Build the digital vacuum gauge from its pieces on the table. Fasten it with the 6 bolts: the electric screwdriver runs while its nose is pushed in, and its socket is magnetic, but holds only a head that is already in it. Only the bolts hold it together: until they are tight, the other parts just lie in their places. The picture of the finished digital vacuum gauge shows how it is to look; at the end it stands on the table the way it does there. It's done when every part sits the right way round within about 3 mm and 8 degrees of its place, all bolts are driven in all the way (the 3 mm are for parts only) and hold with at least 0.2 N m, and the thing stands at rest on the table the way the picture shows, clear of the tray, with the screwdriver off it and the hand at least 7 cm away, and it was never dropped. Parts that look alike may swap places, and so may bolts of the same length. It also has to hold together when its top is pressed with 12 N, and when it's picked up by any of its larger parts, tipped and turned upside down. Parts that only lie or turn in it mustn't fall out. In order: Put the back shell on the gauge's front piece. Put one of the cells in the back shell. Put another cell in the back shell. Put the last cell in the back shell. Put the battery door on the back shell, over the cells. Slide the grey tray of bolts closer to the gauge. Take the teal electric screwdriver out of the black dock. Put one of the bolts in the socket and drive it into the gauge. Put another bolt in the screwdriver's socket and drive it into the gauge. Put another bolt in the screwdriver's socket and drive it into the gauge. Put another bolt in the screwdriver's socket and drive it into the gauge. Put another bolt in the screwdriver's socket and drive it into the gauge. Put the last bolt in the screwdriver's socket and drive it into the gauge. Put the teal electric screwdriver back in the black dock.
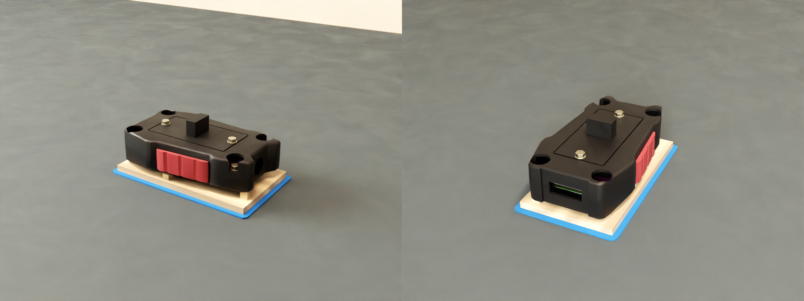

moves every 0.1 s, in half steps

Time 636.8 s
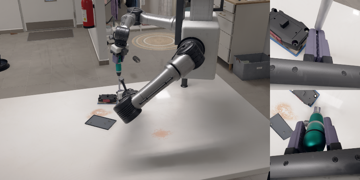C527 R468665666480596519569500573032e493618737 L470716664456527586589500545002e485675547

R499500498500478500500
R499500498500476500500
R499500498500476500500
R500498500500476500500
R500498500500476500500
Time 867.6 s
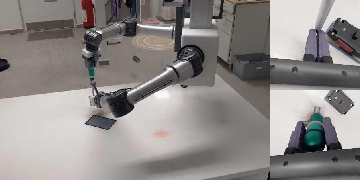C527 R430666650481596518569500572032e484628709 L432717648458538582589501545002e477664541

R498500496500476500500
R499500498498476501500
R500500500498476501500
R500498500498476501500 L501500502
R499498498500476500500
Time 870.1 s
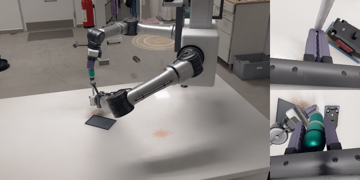C527 R430666649474597497488500599032e486630718 L432717648458538582589500545002e478664541

R500498500498518501500
R500498500498516501500
R499498498498504501500
R501498497498490501500
hold
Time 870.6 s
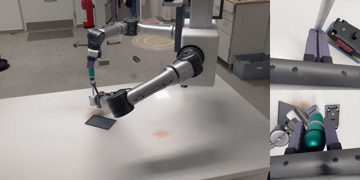C527 R430666649473596498492500600032e486630718 L432717648458538582589500545002e478664541

R500498500498496501500
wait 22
R499496498
hold
R500496500
Re502492504
hold
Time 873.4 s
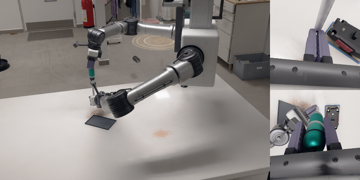C527 R430666649473596498491500600032e486629718 L433717648458538583589501545002e478664540

hold
hold
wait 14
L500500500500500500514
L498502501500500500509
hold
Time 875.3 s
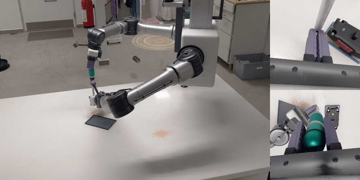C527 R430666649473596498492500600032e486629718 L432717648458538583589500545004e478664540

hold
hold
hold
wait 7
L500500500
hold
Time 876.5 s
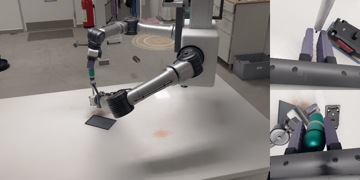C527 R430666649473596497492500600032e486629718 L432717648458538582589500545011e477664541

hold
hold
hold
hold
hold
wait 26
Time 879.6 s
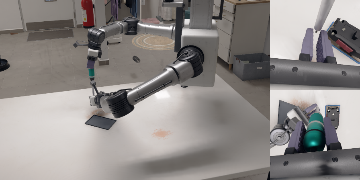C527 R430666649473596497492500600032e486629718 L432717648458538582589501545011e477664541

hold
hold
hold
hold
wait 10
R500496500
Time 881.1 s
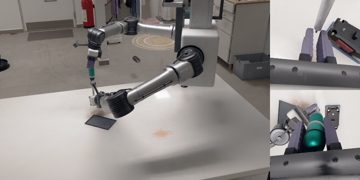C527 R430666649473596497492500600032e486629718 L432717648458538582589501545011e477664541

R498488501
R502480504500498500500
R522480515500496500500
R545486528500496500500 L502498504500500500495
R562494536500494500500 L516490521
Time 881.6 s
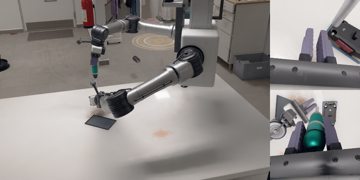C527 R436662653473596497489501599032e487627723 L433717649458538582589501545011e477664541

R570502539500492500500 L529484542503500501500
R571506539500492500500 L535486555505500502500
R571508539502492499500 L540494557505500502500
R564516537501492497500 L539508549505500502500
R554528533499494498500 L532518534
